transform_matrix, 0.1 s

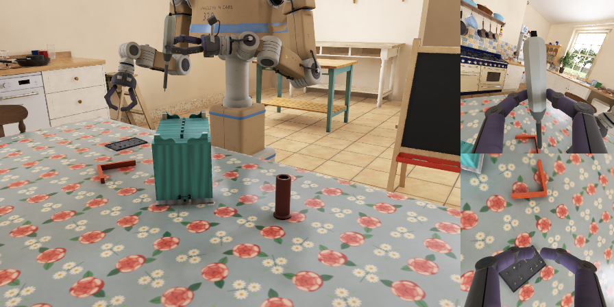R 445 -225 167, 39 9 -92, 73 -63 25, 8, tips 0 -12 130, 0 12 131. L 482 130 425, 77 -64 4, -61 -72 33, 23, tips 0 20 145, 0 -19 146. Base. Camera 1268 1015 494, -72 -61 -33, -64 77 -1
right matrix: 0.557 0.735 0.387 0.445 0.771 -0.631 0.089 -0.225 0.309 0.248 -0.918 0.167; gripper: 0.008; thumb: 0.000 -0.012 0.130; index: 0.000 0.012 0.131
left matrix: 0.180 -0.614 0.768 0.482 0.282 -0.716 -0.638 0.130 0.942 0.332 0.044 0.425; gripper: 0.023; thumb: 0.000 0.020 0.145; index: 0.000 -0.019 0.146
base: 0.000 0.000 0.000

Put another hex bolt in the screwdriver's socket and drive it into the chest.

right matrix: 0.572 0.770 0.283 0.426 0.790 -0.610 0.064 -0.258 0.222 0.187 -0.957 0.128; index: 0.000 0.012 0.130
left matrix: 0.124 -0.698 0.706 0.453 0.188 -0.682 -0.707 0.150 0.974 0.221 0.047 0.415; gripper: 0.008; thumb: 0.000 -0.005 0.134; index: 0.000 0.020 0.123
